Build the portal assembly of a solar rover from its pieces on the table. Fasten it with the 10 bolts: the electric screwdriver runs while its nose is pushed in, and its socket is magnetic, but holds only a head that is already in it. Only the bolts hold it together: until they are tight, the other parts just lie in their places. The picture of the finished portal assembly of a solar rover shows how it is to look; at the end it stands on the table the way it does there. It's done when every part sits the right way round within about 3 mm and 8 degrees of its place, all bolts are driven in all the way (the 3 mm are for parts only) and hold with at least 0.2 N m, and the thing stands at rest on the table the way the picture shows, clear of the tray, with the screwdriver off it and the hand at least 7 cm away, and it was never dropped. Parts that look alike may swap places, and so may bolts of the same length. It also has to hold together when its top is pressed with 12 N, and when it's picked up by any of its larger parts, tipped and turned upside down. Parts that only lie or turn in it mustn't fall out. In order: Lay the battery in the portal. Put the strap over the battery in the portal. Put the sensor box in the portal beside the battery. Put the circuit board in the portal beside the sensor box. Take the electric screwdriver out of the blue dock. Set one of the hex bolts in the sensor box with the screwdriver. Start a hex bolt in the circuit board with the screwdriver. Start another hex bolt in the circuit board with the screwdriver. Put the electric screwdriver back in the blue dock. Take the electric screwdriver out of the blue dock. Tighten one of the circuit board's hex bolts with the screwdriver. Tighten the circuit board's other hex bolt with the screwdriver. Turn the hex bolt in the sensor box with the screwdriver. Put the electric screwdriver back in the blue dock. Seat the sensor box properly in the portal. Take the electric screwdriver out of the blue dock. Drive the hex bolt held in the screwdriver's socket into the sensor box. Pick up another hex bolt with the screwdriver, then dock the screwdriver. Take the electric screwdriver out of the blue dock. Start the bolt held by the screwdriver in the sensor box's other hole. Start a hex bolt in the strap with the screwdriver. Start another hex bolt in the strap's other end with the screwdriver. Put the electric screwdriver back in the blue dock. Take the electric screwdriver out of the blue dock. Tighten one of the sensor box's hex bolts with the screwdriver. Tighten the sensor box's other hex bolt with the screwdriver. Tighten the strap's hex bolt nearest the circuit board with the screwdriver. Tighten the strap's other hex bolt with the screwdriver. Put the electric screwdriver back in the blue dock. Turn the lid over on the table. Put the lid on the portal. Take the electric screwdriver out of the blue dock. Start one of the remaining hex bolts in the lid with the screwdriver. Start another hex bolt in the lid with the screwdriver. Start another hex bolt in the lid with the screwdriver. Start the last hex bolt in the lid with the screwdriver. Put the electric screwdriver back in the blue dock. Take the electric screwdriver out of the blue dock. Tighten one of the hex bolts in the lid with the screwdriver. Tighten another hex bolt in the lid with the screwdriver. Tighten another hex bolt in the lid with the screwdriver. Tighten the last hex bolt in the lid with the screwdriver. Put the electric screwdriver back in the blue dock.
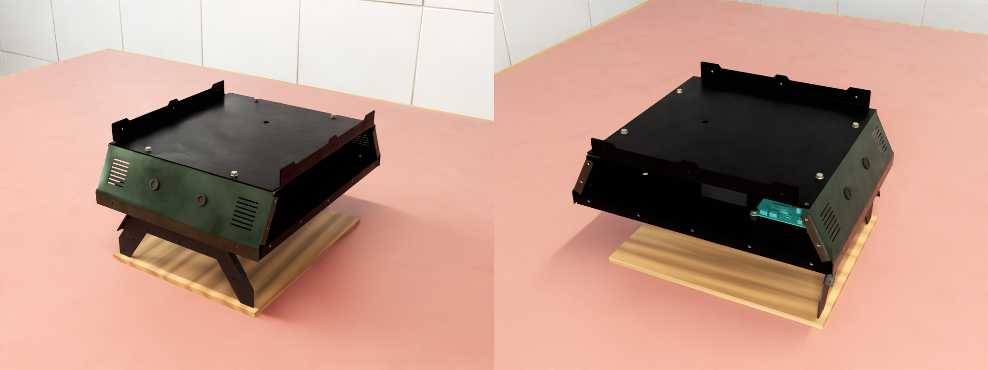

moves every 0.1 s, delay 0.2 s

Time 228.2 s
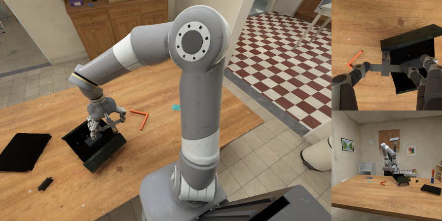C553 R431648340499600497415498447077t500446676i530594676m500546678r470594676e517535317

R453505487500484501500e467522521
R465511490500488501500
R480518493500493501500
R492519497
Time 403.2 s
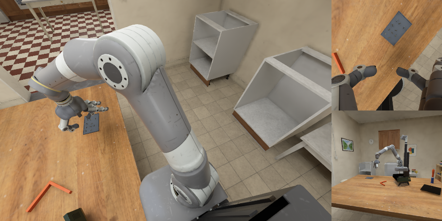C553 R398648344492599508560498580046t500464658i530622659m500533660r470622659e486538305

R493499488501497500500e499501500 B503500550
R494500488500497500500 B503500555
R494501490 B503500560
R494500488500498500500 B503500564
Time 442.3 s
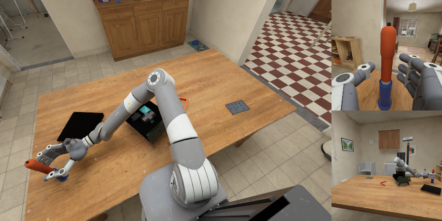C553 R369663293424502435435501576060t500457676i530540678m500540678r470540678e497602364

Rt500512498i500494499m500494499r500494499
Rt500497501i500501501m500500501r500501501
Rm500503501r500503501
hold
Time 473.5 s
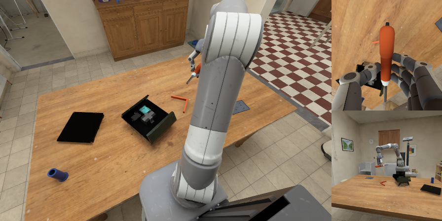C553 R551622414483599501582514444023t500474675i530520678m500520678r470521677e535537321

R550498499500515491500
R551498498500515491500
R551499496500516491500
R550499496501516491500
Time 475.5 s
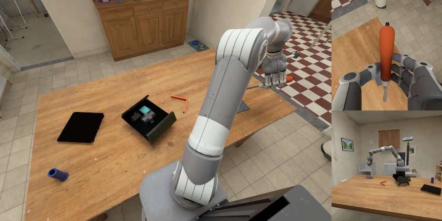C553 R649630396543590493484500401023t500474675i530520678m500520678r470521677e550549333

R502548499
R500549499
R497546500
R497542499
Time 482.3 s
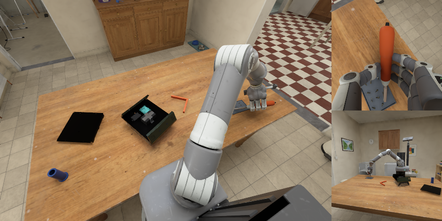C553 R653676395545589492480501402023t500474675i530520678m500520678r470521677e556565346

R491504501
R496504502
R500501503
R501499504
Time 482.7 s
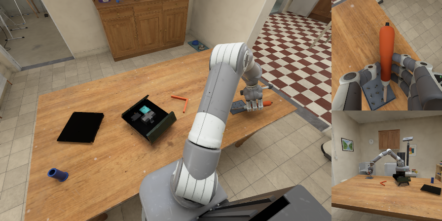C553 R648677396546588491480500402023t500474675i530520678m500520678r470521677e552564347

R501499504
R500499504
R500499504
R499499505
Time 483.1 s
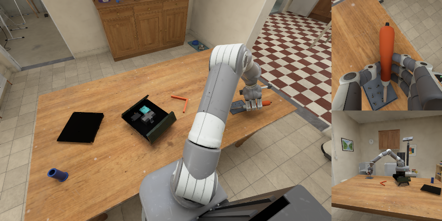C553 R648678397546588491480500402023t500474675i530520678m500520678r470521677e552566348

R500499504
R503496503
R506493503500499499500
R506494506500496499500
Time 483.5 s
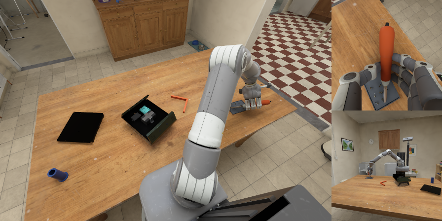C553 R648678399546588491480500402023t500474675i530520678m500520678r470521677e553567349

R503496509500493499500
R503498511501490500500
R503498513501487500500
R503498515500486500500
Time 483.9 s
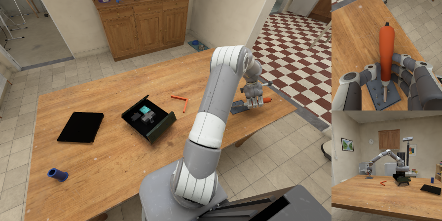C553 R650676402547588493485500401023t500474675i530520678m500520678r470521677e554567349

R503498516500486500500
R503498517501486500500
R503498515501486500500
R502498514500487500500
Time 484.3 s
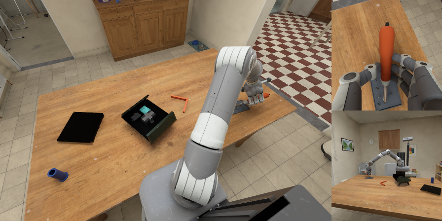C553 R652676409547588503506500400023t500474675i530520678m500520678r470521677e558567346

R503499512500489499500e513500494
R502499508501493500500
R501498504501495500500
R500498503
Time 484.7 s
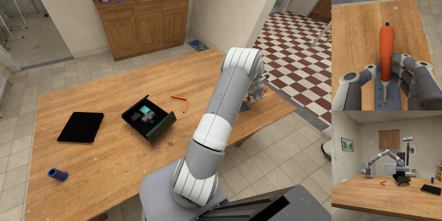C553 R653676416546588512525500403023t500474675i530520678m500520678r470521677e563567344

R499499501
hold
hold
hold
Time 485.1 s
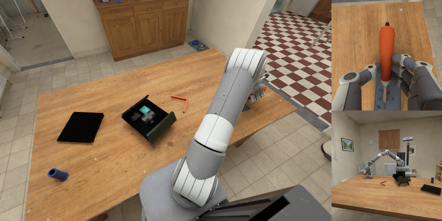C553 R654676417545588515530500405023t500474675i530520678m500520678r470521677e564567343

hold
hold
hold
hold
hold
hold
hold
hold
hold
hold
hold
hold
hold
hold
hold
hold
hold
hold
hold
Rr500489496
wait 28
Rt500523491r500489497
hold
hold
Rr500488496
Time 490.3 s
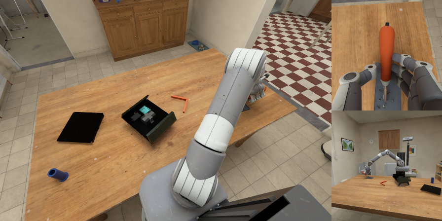C553 R654676417545588515530501404023t500474675i530520678m500520678r470521677e564567343

R498499498500501500500
R493499495500502499500
R490500493501503499500
R489502496
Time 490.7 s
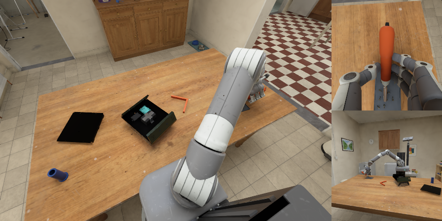C553 R653676416545588514529501404023t500474675i530520678m500521678r470521678e564567343

R491504497
R491502498
R492499498
R492499498
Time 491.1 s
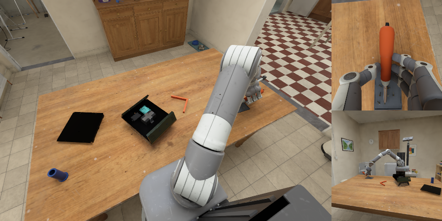C553 R649678414546588514527501404023t500474675i530520678m500520678r470521677e560565344

R492499499500499499500
R493499499
R496500498
hold
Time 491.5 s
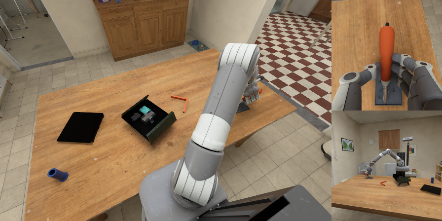C553 R645677414546587514528501404023t500474675i530520678m500520678r470521677e558563343

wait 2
R498500500
R501497501
R504495501
R508492500
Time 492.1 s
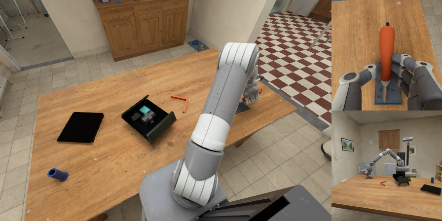C553 R645677414547587514527501404023t500474675i530520678m500520678r470521677e557562343

R509493496
R507495492
R504498491
R502499495500500500500
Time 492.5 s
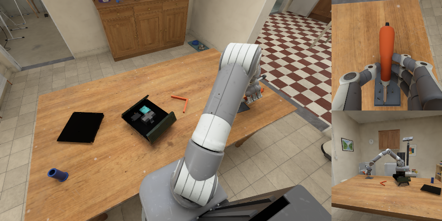C553 R648675413547587514527501404023t500474675i530520678m500520678r470521678e559562343

R501499498
hold
hold
hold
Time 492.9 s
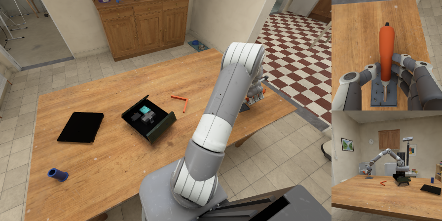C553 R650675411546587514527501404023t500474675i530520678m500520678r470521678e559561341

hold
Ri500487496
hold
hold
hold
hold
hold
hold
Ri500487495
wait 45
R499499501499501500500
R499499502497502499500
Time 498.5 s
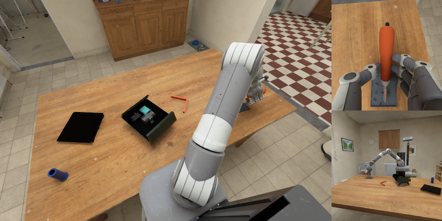C553 R650675411546587514527501404023t500474675i530520678m500520678r470521678e559561341

R498499503494503498500
R497499505492505497500
R496500506490506497500
R496501507488507496500
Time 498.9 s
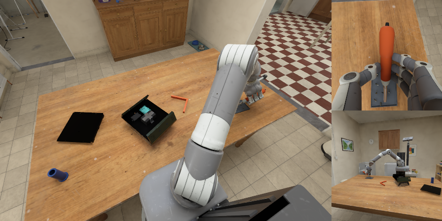C553 R649675412548587507524494403023t500474675i530520678m500520678r470521678e558564345

R497501507488507496500
R496501507490506496500
R497501504493505497500
R496503502496502498500
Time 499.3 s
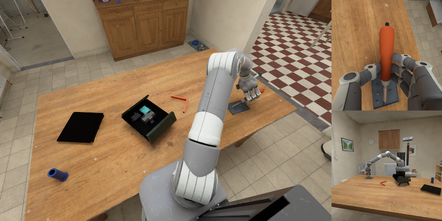C553 R648676415553584485512475404023t500474675i530520678m500520678r470521678e553579356

R495504500498501499500
R494504498
R494502498
R496501498
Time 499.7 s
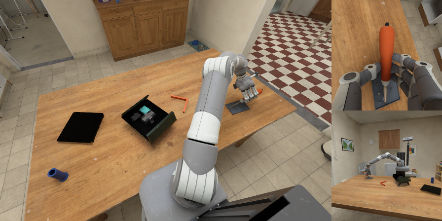C553 R646678415553582480509471405023t500474675i530520678m500520678r470521677e551582358

R496502498
hold
hold
hold
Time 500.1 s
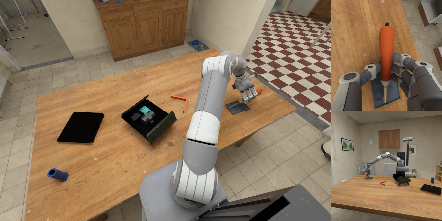C553 R645678414553582480509471405023t500474675i530520678m500520678r470521677e551582358

R499500500
R502498501
R506495501
R510493499
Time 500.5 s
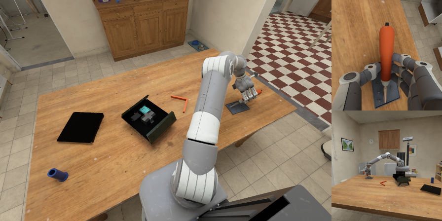C553 R645677415553582480509471405023t500474675i530520678m500520678r470521677e551582358

R509493495
R506496490
R504497491
hold
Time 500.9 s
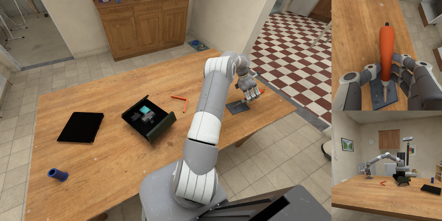C553 R648676413553582480509471405023t500474675i530520678m500520678r470521678e553582357

R500499499
hold
hold
hold
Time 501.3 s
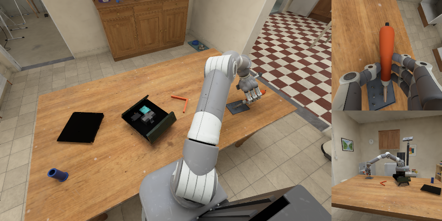C553 R649676411553582480509471405023t500474675i530520678m500520678r470521678e553580357

hold
Rm500487496
hold
hold
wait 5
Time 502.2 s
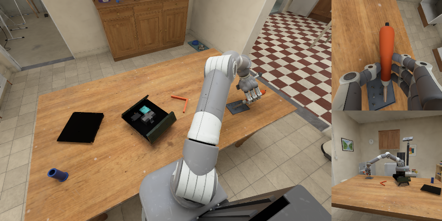C553 R649676411553582480509471405023t500474675i530520678m500520678r470521678e553580357

hold
hold
hold
hold
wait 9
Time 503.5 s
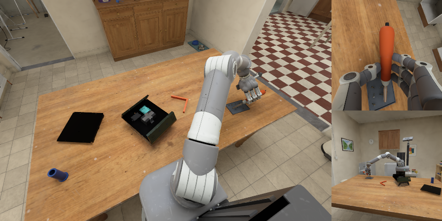C553 R649676411553582480509471405023t500474675i530520678m500520678r470521678e553580357

hold
hold
hold
hold
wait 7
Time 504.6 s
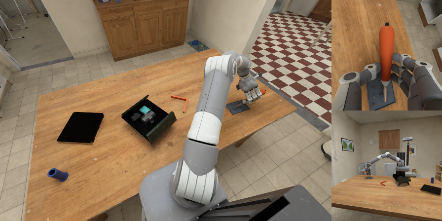C553 R649676411553582480509471405023t500474675i530520678m500520678r470521678e553580357

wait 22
Rt500522491
hold
hold
hold
hold
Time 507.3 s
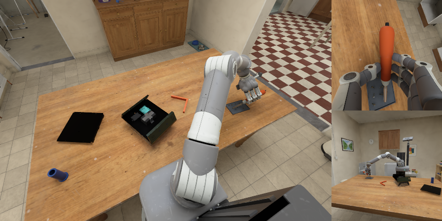C553 R649676411553582480509471405023t500474675i530520678m500520678r470521678e553580357

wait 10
Rm500486495
hold
hold
hold
hold
hold
hold
hold
hold
hold
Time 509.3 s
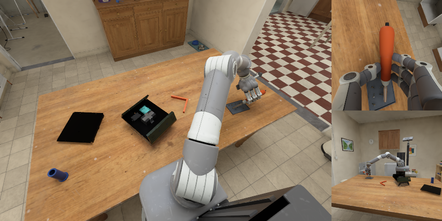C553 R649676411553582480509471405023t500474675i530520678m500520678r470521678e553580357

hold
hold
hold
hold
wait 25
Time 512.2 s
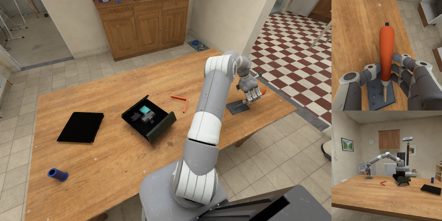C553 R649676411553582480509471405023t500474675i530520678m500520678r470521678e553580357

hold
hold
Ri500486495
hold
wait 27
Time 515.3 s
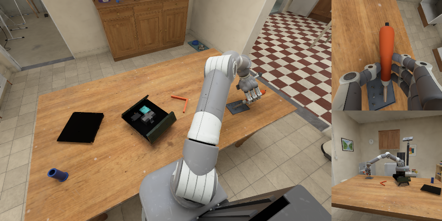C553 R649676411553582480509471405023t500474675i530520678m500520678r470521678e553580357

hold
hold
hold
hold
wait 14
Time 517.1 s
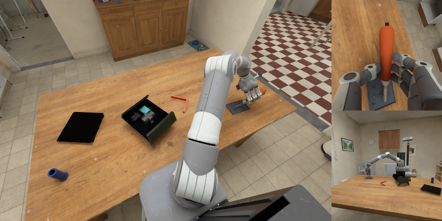C553 R649676411553582480509471405023t500474675i530520678m500520678r470521678e553580357

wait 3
R499496500
R499488500
R496481500
R487479503498499499500
R475481506497499498500e484491500
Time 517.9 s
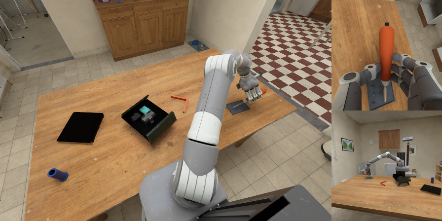C553 R649672411553582480509471405023t500474675i530520678m500520678r470521678e552579356

R463488511495499497500
R455494512494498496500
R450497515493498495500
R449497515493498495500
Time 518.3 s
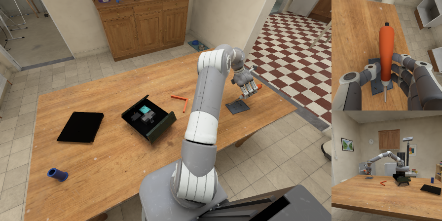C553 R637665415556579477510466407023t500474675i530520678m500520678r470521678e545575356

R449497514494498496500
R450495510494498495500
R449494507495498494500e466502502
R448494505496498493500
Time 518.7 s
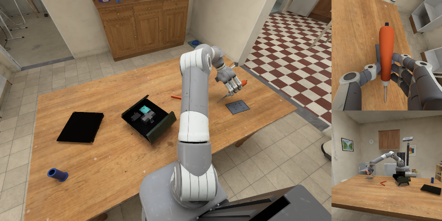C553 R615664421563573472511457411023t500474675i530520678m500520678r470521678e529577359

R448493504496498493500
R448493503496498493500
R449492502496498492500i500487495
R449490501497499492500
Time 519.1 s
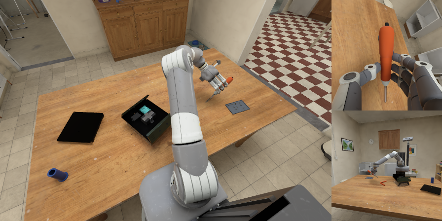C553 R592661423571564470509450414023t500474675i530519678m500520678r470521678e513577359

R450490500498498492500
R451489499499498491500e467503491
R450489496500498491500
R450489495500498491500
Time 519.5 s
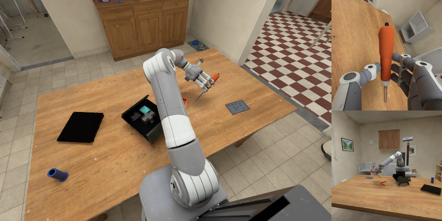C553 R569657423579554471506446416023t500474675i530519678m500520678r470521678e497579356

R451489495500498491500
R452488496501498491500
R451489494502498491500
R451489491502497491500
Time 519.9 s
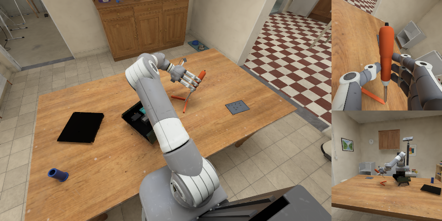C553 R547652422587543475502447415023t500474675i530519678m500520678r470521678e482581350

R452489487503497491500e472504480
R454488485504497491500
R455487485505497491500
R455487484505498491500
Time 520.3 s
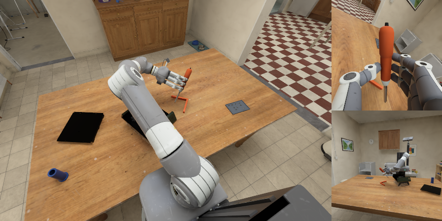C553 R526647417593532481499451413023t500474675i530519678m500520678r470521678e468583342

R455487483505497491500
R456486481506497492500
R457487477507497492500
R458487476508496492500e479502472
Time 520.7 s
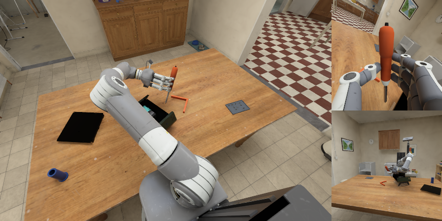C553 R505641410597521489498459409023t500474675i530519678m500520678r470521678e456585331

R457488475508496493500
R458488474508496494500
R460488474508496493500
R462487474509496493500
